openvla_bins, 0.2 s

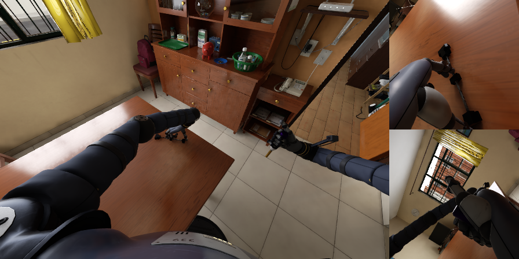R 316 44 515, -87 14 -48, -40 -78 49, 0, tips 68 94 79, 21 33 75, 6 29 63, -11 27 57, -27 35 68. L -110 54 827, -2 79 61, 98 12 -13, 96, tips 15 12 123, 24 -105 124, 6 -106 125, -10 -41 66, -21 -39 60. Base. Head 9 50. Camera 694, 0 -64 -77

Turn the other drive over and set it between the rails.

128 128 128 128 128 128 0 128 128 128 128 128 128 128 128 128 128 128 128 128 128 128 128 133 133 128 128 128 255 128 128 128 128 128 128 128 128 128 128 128 128 128 128 128 128 128 128 128 128
